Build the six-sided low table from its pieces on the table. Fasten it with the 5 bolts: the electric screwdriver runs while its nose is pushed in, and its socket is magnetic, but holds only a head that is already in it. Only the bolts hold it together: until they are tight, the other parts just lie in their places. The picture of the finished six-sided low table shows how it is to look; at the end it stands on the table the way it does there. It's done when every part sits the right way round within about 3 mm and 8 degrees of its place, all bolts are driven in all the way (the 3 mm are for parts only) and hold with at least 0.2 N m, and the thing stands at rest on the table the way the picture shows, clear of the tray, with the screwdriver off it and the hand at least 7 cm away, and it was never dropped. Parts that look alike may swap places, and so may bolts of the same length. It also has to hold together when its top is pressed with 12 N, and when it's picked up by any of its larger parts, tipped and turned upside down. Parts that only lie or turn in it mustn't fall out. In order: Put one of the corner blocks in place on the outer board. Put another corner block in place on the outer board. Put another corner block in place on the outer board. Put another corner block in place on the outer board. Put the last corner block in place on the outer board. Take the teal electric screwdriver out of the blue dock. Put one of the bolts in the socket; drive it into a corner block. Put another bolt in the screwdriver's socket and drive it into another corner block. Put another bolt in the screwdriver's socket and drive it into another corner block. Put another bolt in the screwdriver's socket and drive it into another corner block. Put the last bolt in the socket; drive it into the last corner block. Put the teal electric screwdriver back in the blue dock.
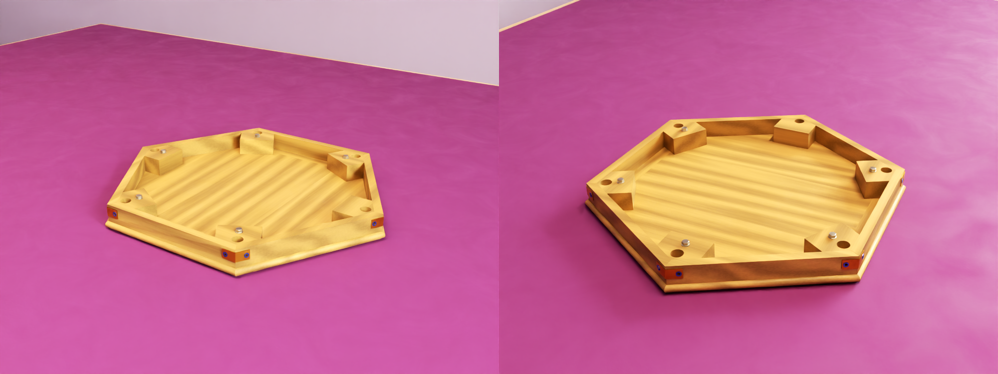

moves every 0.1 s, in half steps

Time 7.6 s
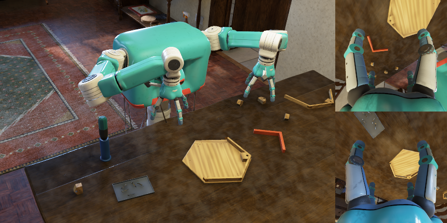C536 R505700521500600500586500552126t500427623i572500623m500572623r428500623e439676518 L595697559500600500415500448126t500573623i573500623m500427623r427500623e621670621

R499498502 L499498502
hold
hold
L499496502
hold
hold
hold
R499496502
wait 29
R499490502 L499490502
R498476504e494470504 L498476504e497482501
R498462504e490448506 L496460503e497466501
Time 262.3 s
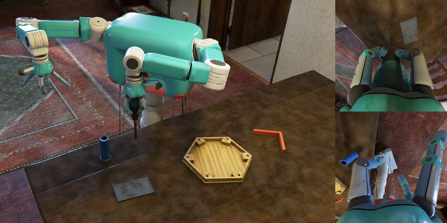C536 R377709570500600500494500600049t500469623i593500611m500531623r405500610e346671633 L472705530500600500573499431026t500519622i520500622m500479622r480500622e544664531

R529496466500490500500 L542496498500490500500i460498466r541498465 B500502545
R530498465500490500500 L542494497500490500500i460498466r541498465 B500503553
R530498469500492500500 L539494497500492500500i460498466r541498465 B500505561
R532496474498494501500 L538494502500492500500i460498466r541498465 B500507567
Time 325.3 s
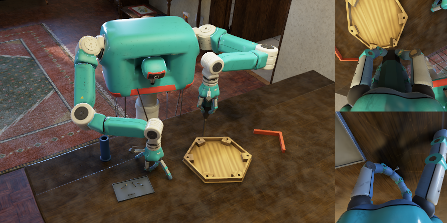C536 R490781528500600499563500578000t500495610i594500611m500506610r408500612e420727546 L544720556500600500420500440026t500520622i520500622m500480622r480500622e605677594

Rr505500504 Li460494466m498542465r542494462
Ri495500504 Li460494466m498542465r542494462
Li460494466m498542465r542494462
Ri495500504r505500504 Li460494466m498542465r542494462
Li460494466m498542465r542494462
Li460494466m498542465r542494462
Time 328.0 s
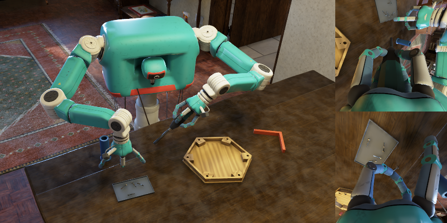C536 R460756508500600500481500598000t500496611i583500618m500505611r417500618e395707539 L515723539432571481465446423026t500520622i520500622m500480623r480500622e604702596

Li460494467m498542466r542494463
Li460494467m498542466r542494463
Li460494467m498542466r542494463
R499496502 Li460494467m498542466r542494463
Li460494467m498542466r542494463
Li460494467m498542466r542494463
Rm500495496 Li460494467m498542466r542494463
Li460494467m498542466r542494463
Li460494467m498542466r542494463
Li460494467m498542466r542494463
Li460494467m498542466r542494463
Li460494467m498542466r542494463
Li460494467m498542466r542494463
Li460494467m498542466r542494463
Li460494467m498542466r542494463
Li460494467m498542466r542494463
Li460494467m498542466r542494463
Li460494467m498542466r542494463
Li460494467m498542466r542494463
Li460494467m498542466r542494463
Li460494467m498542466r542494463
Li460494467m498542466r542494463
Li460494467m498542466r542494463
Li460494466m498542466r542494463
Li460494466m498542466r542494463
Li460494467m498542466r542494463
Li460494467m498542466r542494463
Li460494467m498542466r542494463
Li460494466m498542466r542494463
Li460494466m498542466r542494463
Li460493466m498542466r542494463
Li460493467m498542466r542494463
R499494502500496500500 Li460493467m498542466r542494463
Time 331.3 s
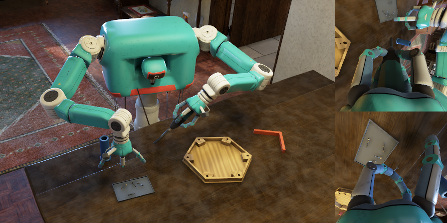C536 R460756508500600500481500598000t500496611i584500617m500505611r416500617e395707539 L515723539432571481465446423026t500520622i520500622m500480623r480500622e604702596

R500482508499474496500i501500499r499500499 Li460493466m498542466r542494463
R502468515497450489500 Li460493466m498542466r542494463
R503456520497432482500i502500499r498500499 Li460493466m498542466r542494463
R501450523497422480500 Li460493466m498542466r542494463
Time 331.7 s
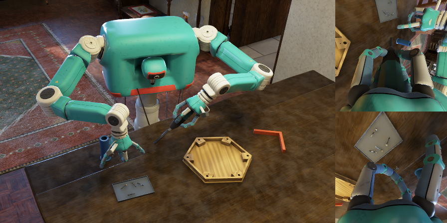C536 R461750511508600499450504586000t500496611i585500617m500505611r415500617e391704539 L515723539432571481465446423026t500520622i520500622m500480623r480500622e604702596

R501450523495416480500 Li460493466m498542466r542494463
R502454521494414479500 Li460493466m498542466r542494463
R502466521489416480500 Li460493466m498542466r542494463
R502476521486418477500t500502499 Li460493466m498542466r542494463
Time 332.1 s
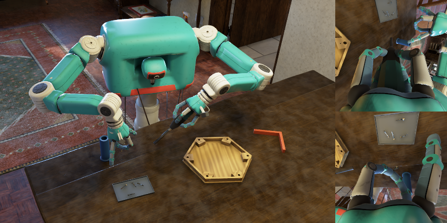C536 R462741515522598504410519538000t500496610i586500616m500505611r414500616e384700541 L515723539432571481465446423026t500520622i520500622m500480623r480500622e604702596

R500484523484418477500m500494496 Li460493466m498542466r542494463
R500490523480418475500 Li460493466m498542466r542494463
R503494524478418475500 Li460493466m498542466r542494463
R503496524474420474500e478522519 Li460493466m498542466r542494463
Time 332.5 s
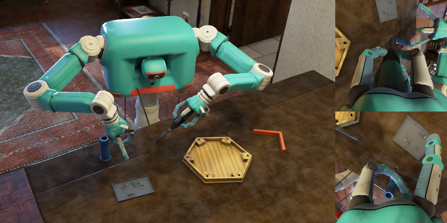C536 R463739520536593508410537476000t500496610i586500616m500505611r414500616e378702545 L515723539432571481465446423026t500520622i520500622m500480623r480500622e604702596

R501500523471422473500 Li460493466m498542466r542494463
R500504523469424472500 Li460493466m498542466r542494463
R500506521467424471500m500494495 Li460493466m498542466r542494463
R501510523465424471500t500502499m500495496 Li460493466m498542466r542494463
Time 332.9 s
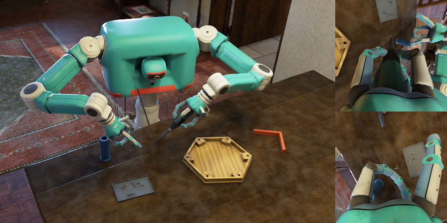C536 R463740525549586512450539423000t500497610i586500616m500504611r414500616e373707549 L515724539432571481465446423026t500520622i520500622m500480623r480500622e604703596

R501520523461428470500 Li460493466m498542466r542494463
R501532523457430469500t500502499 Li460493466m498542466r542494463
R500540523453432468500 Li460493466m498542466r542494463
R504546522453432468500 Li460493466m498542466r542494463
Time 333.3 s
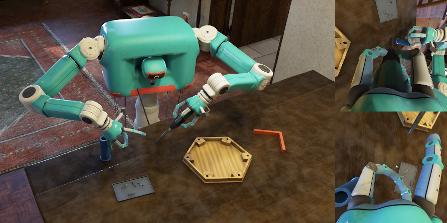C536 R464747530561578515505515401000t500498609i586500616m500504611r414500616e369715556 L515724539432571481465446423026t500520622i520500622m500480623r480500622e604703596

R521542521455438470500 Li460493466m498542466r542494463
R543536517460446474500 Li460493466m498542466r542494463
R564518508475468484500 Li460493466m498542466r542494463
R575502499491488495500 Li460493466m498542466r542494463
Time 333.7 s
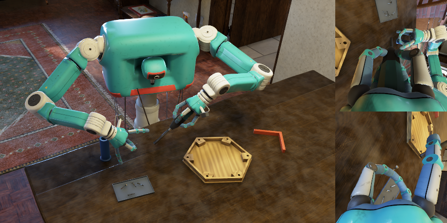C536 R473755533568570520542485410000t500498609i586500616m500504611r414500616e374724558 L515724539432571481465446423026t500520622i520500622m500480623r480500622e604703596

R567494492 Li460493466m498542466r542494463
R553492490 Li460493466m498542466r542494463
R536490490 Li460493466m498542466r542494463
R524490490 Li460493466m498542466r542494463
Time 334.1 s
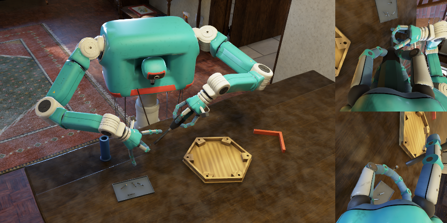C536 R485754531568570520543484411000t500498609i586500616m500504611r414500616e385726552 L515724539432571481465446423026t500520622i520500622m500480623r480500622e604703596

R512494493 Li460493466m498542466r542494463
Li460493466m498542466r542494463
R498494501 Li460493466m498542466r542494463
Li460493466m498542466r542494463
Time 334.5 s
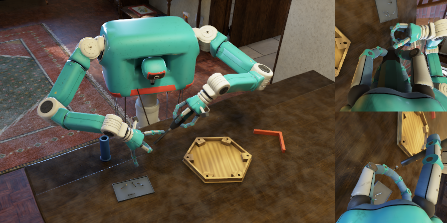C536 R487754530568570520543484411000t500498609i586500616m500504611r414500616e386725551 L515724539432571481465446423026t500520622i520500622m500480623r480500622e604703596

R499496502 Li460493466m498542466r542494463
Li460493466m498542466r542494463
Li460493466m498542466r542494463
Li460493466m498542466r542494463
Li460493466m498542466r542494463
Li460493466m498542466r542494463
Li460493466m498542466r542494463
Li460493466m498542466r542494463
Li460493466m498542466r542494463
Li460493466m498542466r542494463
Li460493466m498542466r542494463
Li460493466m498542466r542494463
Li460493466m498542466r542494463
Li460493466m498542466r542494463
Li460493466m498542466r542494463
Li460493466m498542466r542494463
Li460493466m498542466r542494463
Li460493466m498542466r542494463
Li460493466m498542466r542494463
Li460493466m498542466r542494463
Li460493466m498542466r542494463
Li460493466m498542466r542494463
Li460493466m498542466r542494463
Li460493466m498542466r542494463
Li460493466m498542466r542494463
Li460493466m498542466r542494463
Li460493466m498542466r542494463
Li460493466m498542466r542494463
Li460493466m498542466r542494463
